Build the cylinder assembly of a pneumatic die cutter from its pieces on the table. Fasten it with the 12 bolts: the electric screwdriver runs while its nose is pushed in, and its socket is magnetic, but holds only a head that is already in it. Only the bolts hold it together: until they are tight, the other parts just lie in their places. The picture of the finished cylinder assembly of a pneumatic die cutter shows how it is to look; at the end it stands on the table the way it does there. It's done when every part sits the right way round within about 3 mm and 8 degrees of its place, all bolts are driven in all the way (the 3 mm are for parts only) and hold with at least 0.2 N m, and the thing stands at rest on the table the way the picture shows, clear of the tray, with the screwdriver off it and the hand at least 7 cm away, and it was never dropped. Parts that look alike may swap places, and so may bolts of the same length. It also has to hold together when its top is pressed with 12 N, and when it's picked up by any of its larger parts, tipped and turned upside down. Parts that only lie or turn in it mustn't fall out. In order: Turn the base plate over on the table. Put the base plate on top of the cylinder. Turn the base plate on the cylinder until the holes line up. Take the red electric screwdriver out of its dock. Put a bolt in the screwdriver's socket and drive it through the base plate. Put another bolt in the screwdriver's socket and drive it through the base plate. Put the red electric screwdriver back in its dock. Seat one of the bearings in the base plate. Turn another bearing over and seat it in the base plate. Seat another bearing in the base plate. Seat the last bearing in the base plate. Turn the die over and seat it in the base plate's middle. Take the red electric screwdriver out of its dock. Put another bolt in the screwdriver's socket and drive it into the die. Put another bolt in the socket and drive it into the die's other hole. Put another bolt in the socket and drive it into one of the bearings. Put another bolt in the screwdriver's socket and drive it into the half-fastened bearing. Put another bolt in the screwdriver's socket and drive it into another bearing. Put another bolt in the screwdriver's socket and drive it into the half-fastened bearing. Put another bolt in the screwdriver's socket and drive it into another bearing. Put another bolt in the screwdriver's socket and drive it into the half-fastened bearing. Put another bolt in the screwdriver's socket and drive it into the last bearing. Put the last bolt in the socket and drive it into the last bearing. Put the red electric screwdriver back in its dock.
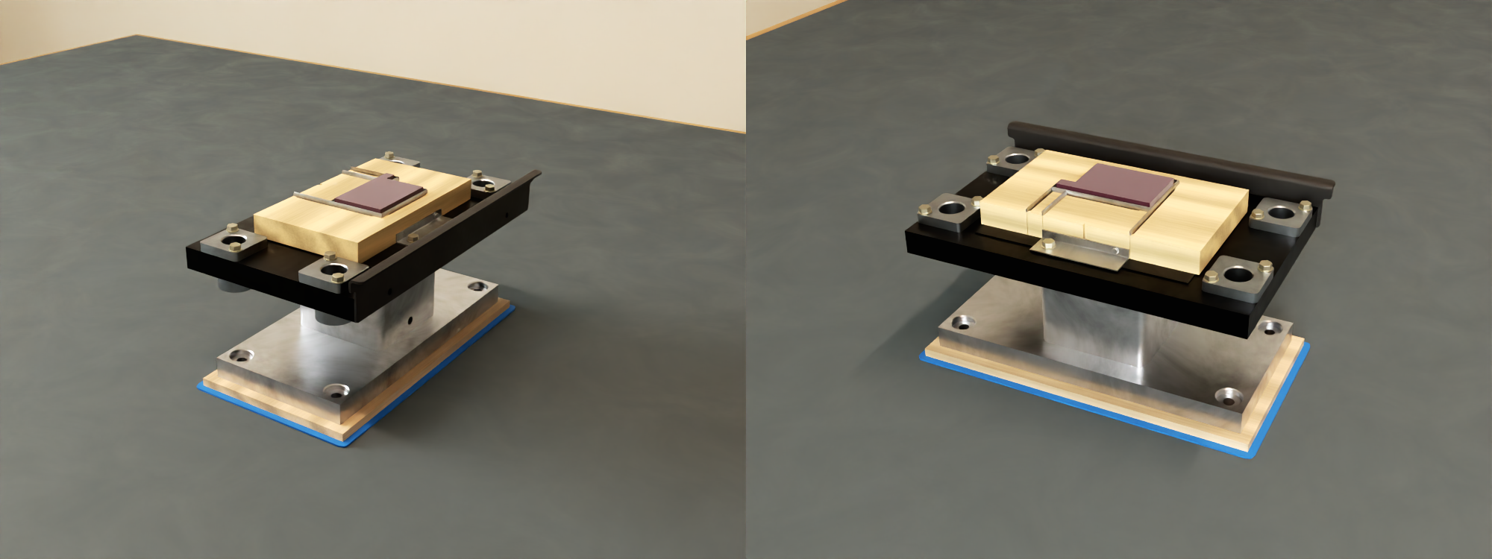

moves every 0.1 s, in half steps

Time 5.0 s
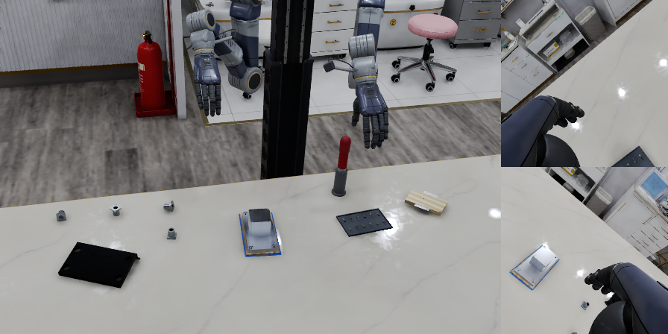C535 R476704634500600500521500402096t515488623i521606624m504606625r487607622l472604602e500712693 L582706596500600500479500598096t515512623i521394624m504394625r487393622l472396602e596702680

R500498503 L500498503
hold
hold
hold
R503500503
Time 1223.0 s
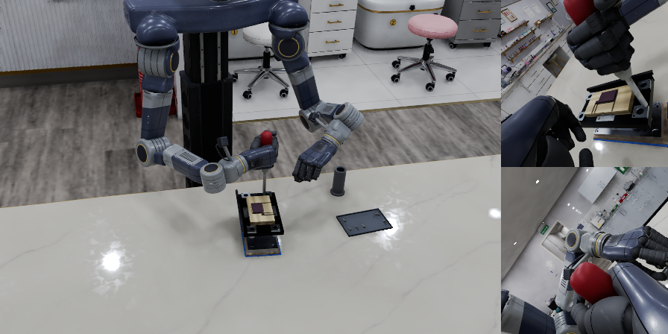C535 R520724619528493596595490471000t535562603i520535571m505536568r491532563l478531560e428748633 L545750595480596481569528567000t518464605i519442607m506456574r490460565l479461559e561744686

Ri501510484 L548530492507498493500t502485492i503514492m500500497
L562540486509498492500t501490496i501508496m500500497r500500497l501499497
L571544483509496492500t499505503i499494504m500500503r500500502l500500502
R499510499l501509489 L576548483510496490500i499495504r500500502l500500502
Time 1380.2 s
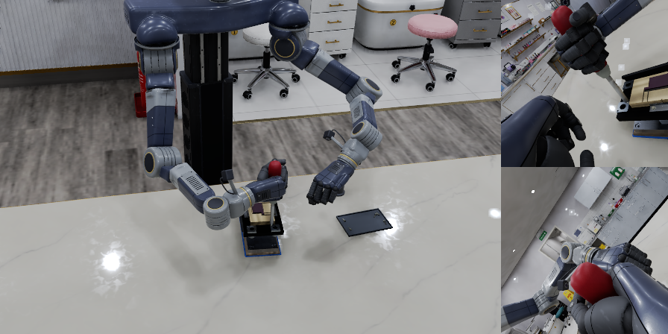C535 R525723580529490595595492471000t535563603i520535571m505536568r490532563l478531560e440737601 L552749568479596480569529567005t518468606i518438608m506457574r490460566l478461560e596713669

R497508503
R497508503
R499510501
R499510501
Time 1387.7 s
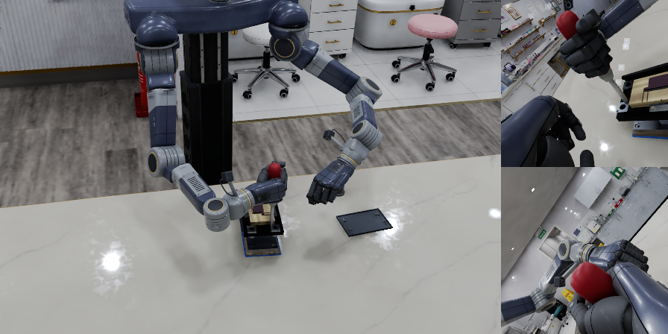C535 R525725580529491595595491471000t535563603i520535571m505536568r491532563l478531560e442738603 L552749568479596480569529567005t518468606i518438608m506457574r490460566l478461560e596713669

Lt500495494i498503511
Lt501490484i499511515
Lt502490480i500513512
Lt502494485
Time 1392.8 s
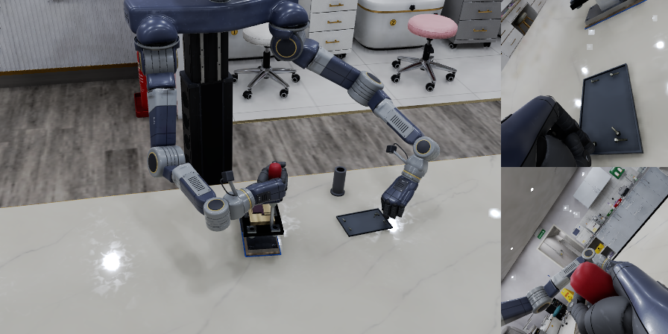C535 R525725580529492595595491470000t535563603i520536571m505536568r491532563l478531560e442738603 L612781596500600500574500567000t521456580i517452625m506456574r490460566l477461560e598711675

hold
hold
L499500499
Rr498511491 L500500497
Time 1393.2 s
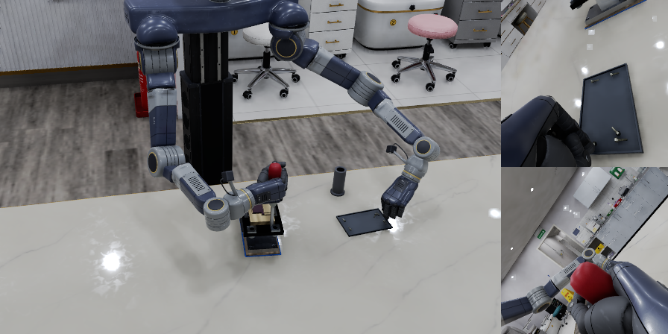C535 R525725580529492595595491470000t535563603i520535571m505536568r491532563l478531560e442738603 L612781596500600500574500567000t521456580i517452625m506456574r490460566l477461560e598711675

L500500497500502500500
L500502497
L500504497
L499504499
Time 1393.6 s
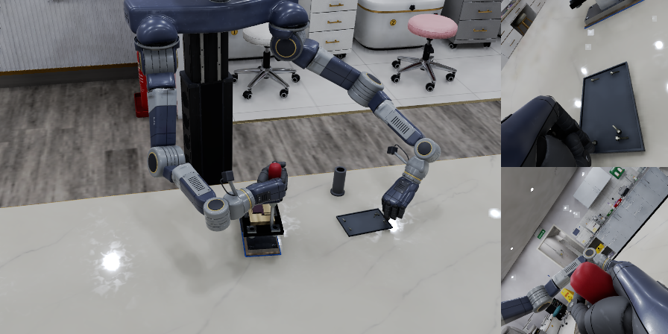C535 R525725580529492595595491470000t535563603i520535571m505536568r490532563l478531560e442738603 L613781595499600500575501567000t521456580i517452625m506456574r490460566l477461560e598711674

R497512500 L496504499
L496502499
Rr499512492l500511488 L493498496
L490498496
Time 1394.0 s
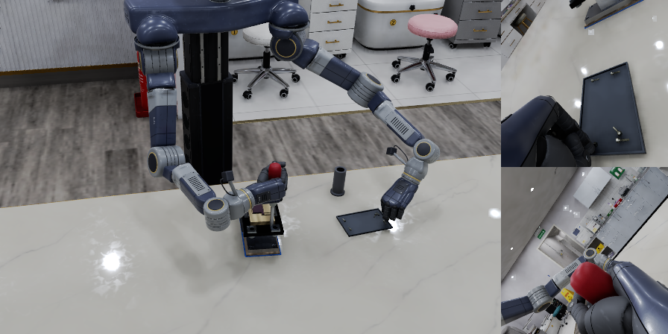C535 R525725580529492595595491470000t535563603i520535571m505536568r491532563l478531560e442738603 L612782595500600500575501567000t521456580i517452625m506456574r490460566l477461560e598712673

L490498496
L490500496
L490500496
L490500496
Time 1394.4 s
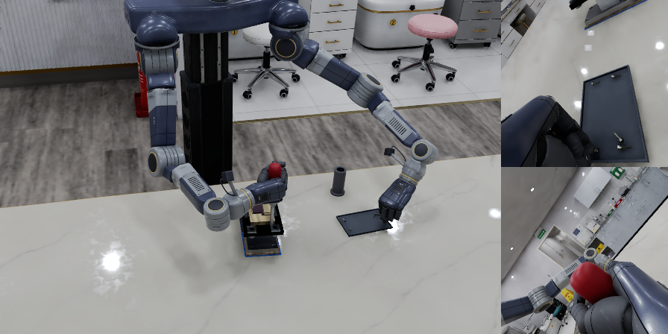C535 R525725580529492595595491471000t535563603i520536571m505536568r491532563l478531560e442738603 L610782594499600500575501567000t521456580i517452625m506456574r490460566l477461560e598712674

L490498496
L489498494
L490500496
L490500496
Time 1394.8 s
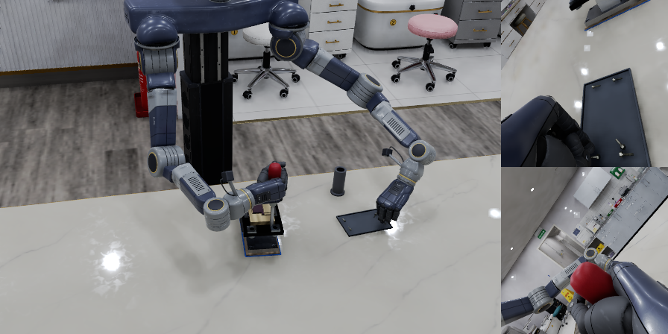C535 R525725580529492595595491471000t535563603i520536571m505536568r491532563l478531560e442738603 L608782593500600500575500567000t521456580i517452625m506456574r490460566l477461560e597713674

L490498496
L492496497e503494503
L492490500
Rm501509488 L494484503
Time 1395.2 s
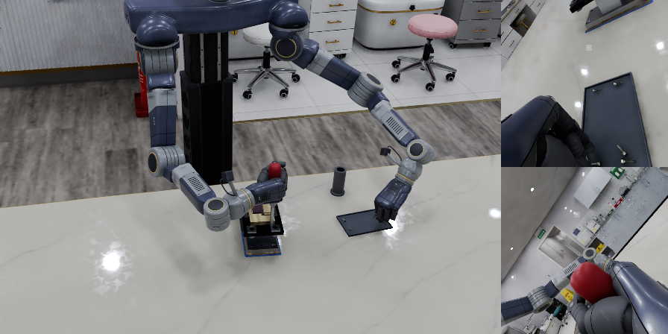C535 R525725580529492595595491471000t535563603i520536571m505536568r491532563l478531560e442738603 L607780593500600500575501567000t521456580i517452625m506456574r490460566l477461560e598712674

L499480513
L504480524
Rm500509488 L508488537
L511496542
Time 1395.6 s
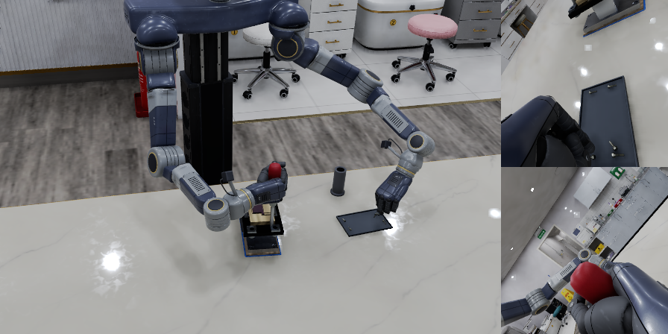C535 R525725580529492595595491471000t535563603i520536571m506536568r491532563l478531560e442738603 L608777599500600500575500567000t521456580i517452625m506456574r490460566l477461560e599711680

L507506535
Rl499510488 L501512524
L500514511
Rm499509488 L500510503
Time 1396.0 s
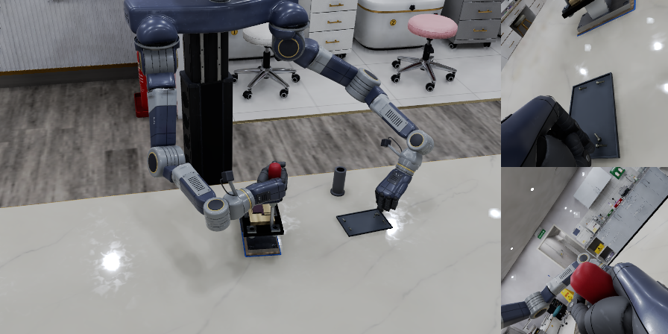C535 R525725580529492595595491471000t535563603i520535571m506536568r491532563l478531560e442738603 L609780603500600500575501567000t521456580i517452625m506456574r490460566l477461560e598713684

hold
hold
L497500500
hold
hold
hold
Rr498511491
hold
Rl500511488
Rm500509488
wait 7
Rr499512492
hold
hold
hold
L500500500
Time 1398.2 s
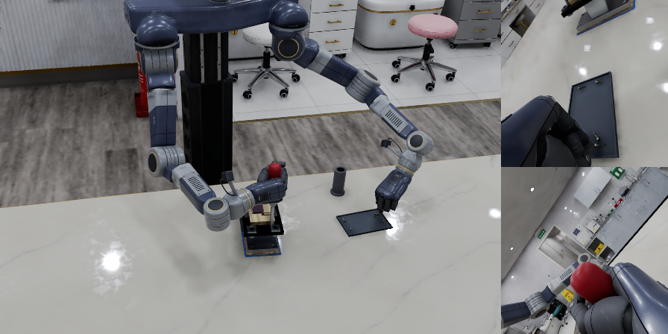C535 R525725580529492595595491471000t535563603i520536571m505536568r491532563l478531560e442738603 L609780603500600500575501567000t521456580i517452625m506456574r490460566l477461560e598713684

L500502500500498500500
L501504499
L500504500
L499504499
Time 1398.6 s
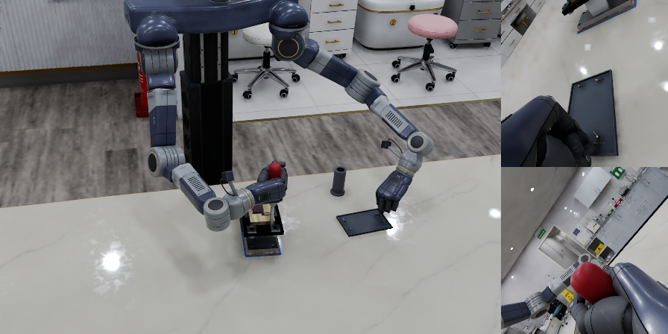C535 R525725580529492595595491471000t535563603i520536571m505536568r491532563l478531560e442738603 L610781603499600500574501567000t521456580i517452625m506456574r490460566l477461560e597714684

L497504500
Rl499510488 L497504500
Le503494503
L497500500
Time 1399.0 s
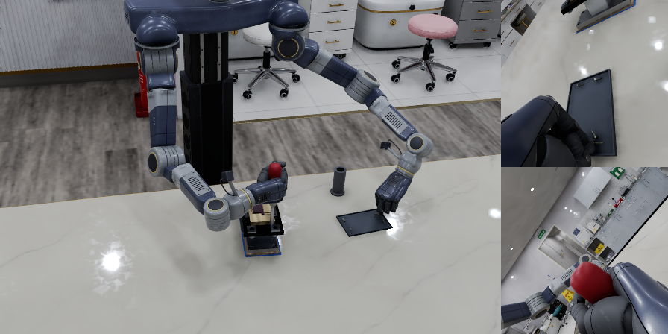C535 R525725580529492595595491471000t535563603i520536571m505536568r491532563l478531560e442738603 L609782603499600500574501567000t521456580i517452625m506456574r490460566l477461560e597713684

L494498500
L490498499
L489500497
Ri501510484 L487500499
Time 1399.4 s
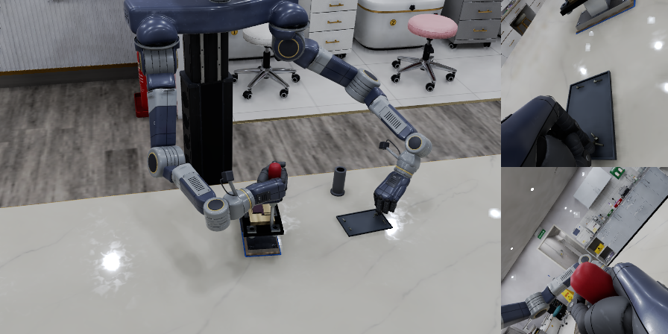C535 R525725580529492595595491470000t535563603i520535571m505536568r491532563l478531560e442738603 L608782603500600500574501567000t521456580i517452625m506456574r490460566l477461560e597714684

L487500499
R499514499 L487500499
Ri502510484 L489500497
L492500497
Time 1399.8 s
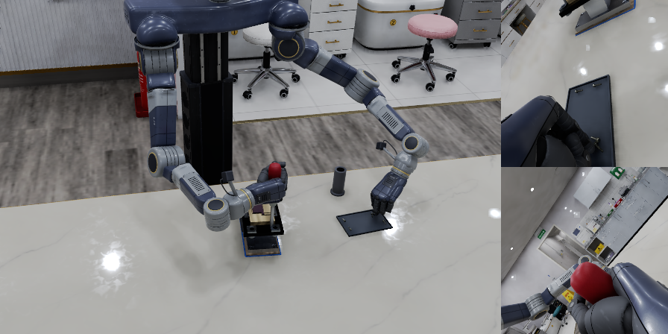C535 R525725580529492595595491470000t535563603i519536571m505536568r491532563l478531560e442738603 L606782603499600500574501567000t521456580i517452625m506456574r490460566l477461560e597714685

Rl501510488 L492500497
Ri503510484l500510488 L490500499
L490500499
Rm500509488r499511491 L490498499
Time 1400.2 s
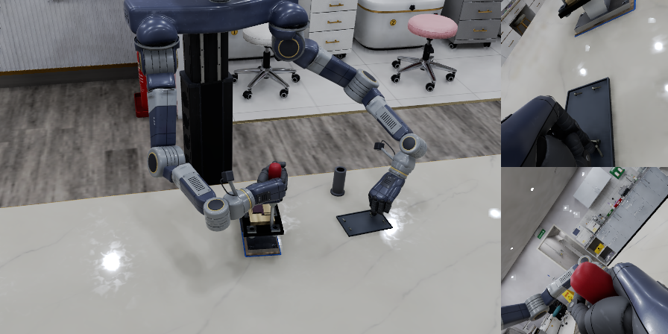C535 R525725580529492595595491470000t535563603i519536571m505536568r491532563l478531560e442738603 L604782602499600500574501567000t521456580i517452625m506456574r490460566l477461560e597715685

Rl500510488 L490494499
L493488499
L497482497
L506482497
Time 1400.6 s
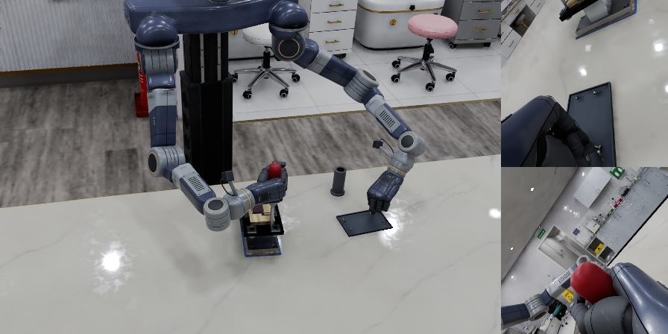C535 R525725580529492595595491470000t535563603i520536571m506536568r491532563l478531560e442738603 L603780602499600500574501567000t521456580i517452625m506456574r490460566l477461560e597714686

L513484496
L516492496
L516504496
L510512496
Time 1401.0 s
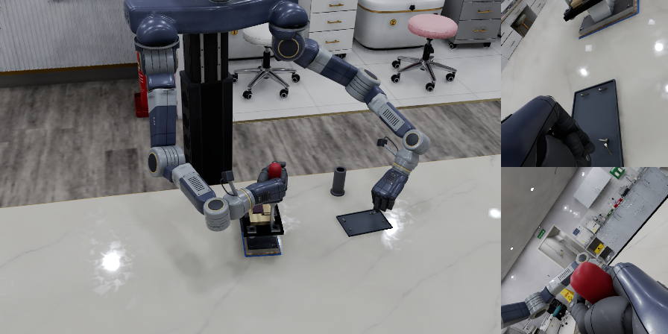C535 R525725580529492595595491470000t535563603i520536571m506536568r491532563l478531560e442738603 L606779601499600500574501567000t521456580i517452625m506456574r490460566l477461560e598713684

L501512499
R497512500 L497508500
hold
Rr498512492 L500500500
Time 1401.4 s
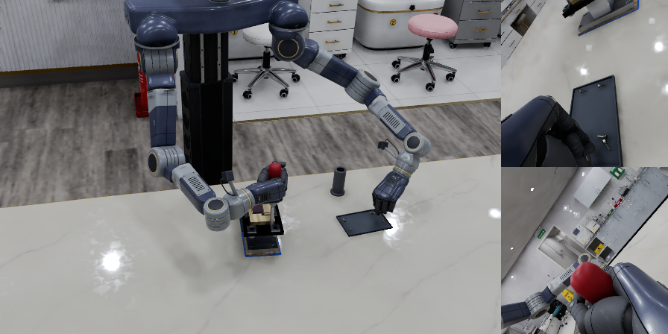C535 R525725580529492595595491471000t535563603i520536571m506536568r491532563l478531560e442738603 L607781601499600500574501567000t521456580i517452625m506456574r490460566l477461560e597714684

hold
hold
hold
Rl500509489
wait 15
Rr499511491 L496500501
L496500504
L493500507
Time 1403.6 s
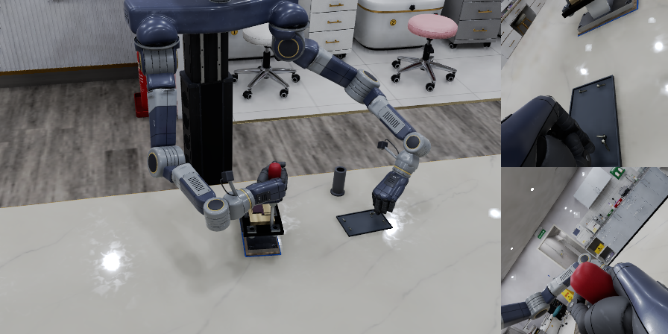C535 R525725580529492595595491471000t535563603i520536571m506536568r491532563l478531560e442738603 L607781602499600500574501567000t521456580i517452625m506456574r490460566l477461560e597714684

L490502510
L490504510499502499500e500498511
L491504508
L494502506
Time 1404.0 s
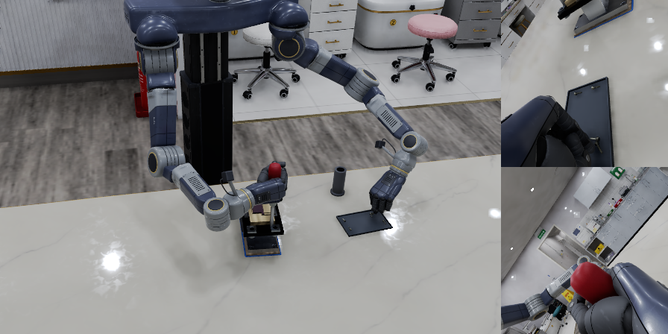C535 R525725580529492595595491470000t535563603i520536571m506536568r491532563l478531560e442738603 L605781604500600499575501567000t521456580i517452625m506456574r490460566l477461560e597714687

L496502504
hold
L497502500
L496502499
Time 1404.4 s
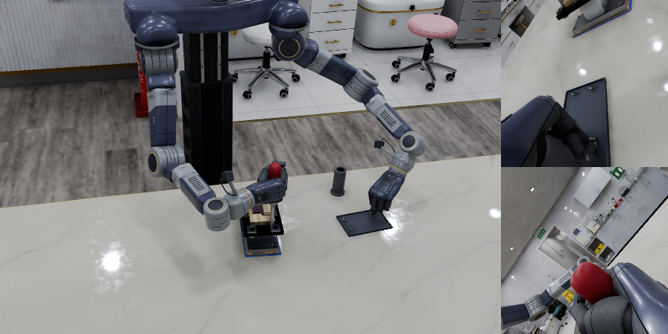C535 R525725580529492595595491471000t535563603i520536571m506536568r491532563l478531560e442738603 L605782604500600499575501567000t521456580i517452625m506456574r490460566l477461560e597714687

L493500499
Rr498512492 L489498497
L489500497
L489500497501500499500
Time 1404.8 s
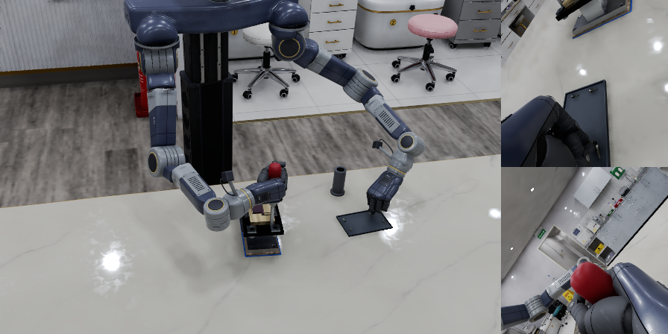C535 R525725580529492595595491471000t535563603i520536571m506536568r491532563l478531560e442738603 L603782604500600499575501567000t521456580i517452625m506456574r490460566l477461560e596715688

L489500497
L490500499
L490500499
L490498499
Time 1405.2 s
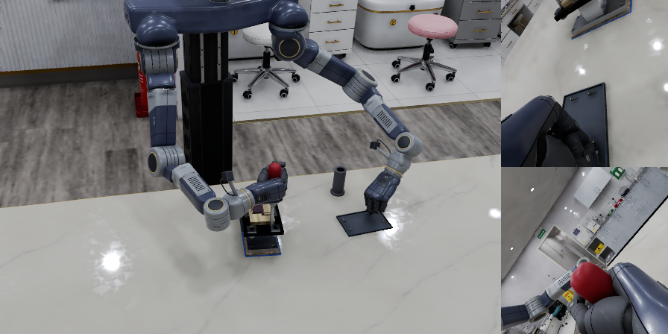C535 R525725580529492595595491471000t535563603i520536571m506536568r491532563l478531560e442738603 L601782604501600500575500567000t521456580i517452625m506456574r490460566l477461560e596715688

L487498499
L487500499
L489500497
Rm499508487r499511492 L489498497
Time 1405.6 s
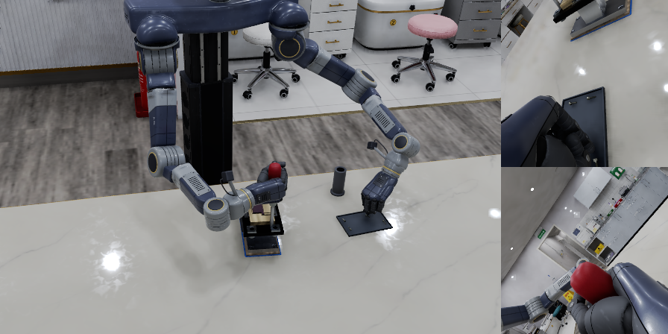C535 R525725580529492595595491471000t535563603i520536571m506536568r491532563l478531560e442738603 L599782603500600500575500567000t521456580i517452625m506456574r490460566l477461560e596716688

L489494497
L490486496
L487480490
Rm500509488 L477478480
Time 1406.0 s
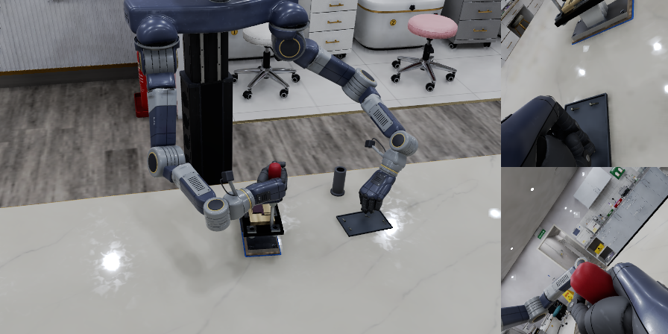C535 R525725580529492595595491470000t535563603i520535571m505536568r491532563l478531560e442738603 L597780602501600500575500567000t521456580i517452625m506456574r490460566l477461560e596715689

L466482466e507492479
L449494449
L439502442500500503500
L442504445e497504455
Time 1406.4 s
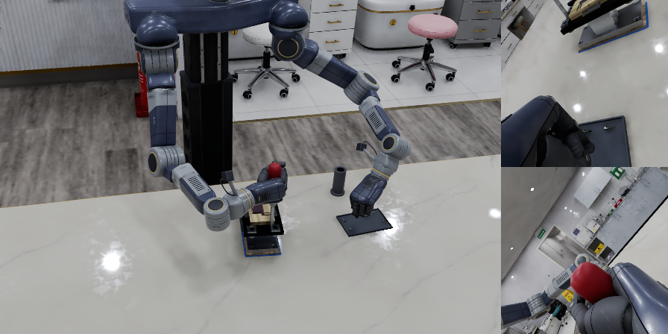C535 R525725580529492595595491471000t535563603i520535571m505536568r491532563l478531560e442738603 L587778592500600500575500566000t521456580i517452625m506456574r490460566l477461560e596715681

L455506455
L470510467
Rr499511491 L483512480
L492510491
